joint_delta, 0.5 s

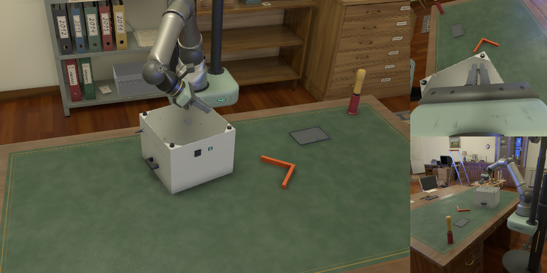R joints 23 35 -6 77 49 91 61, 597 -100 270, 11 76 -64, 99 -15 -1, 6. Torso joints 430. Base. Camera 1849 -495 1065, -78 25 -57, 29 96 2

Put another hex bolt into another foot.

R617633502323610608526494 T501
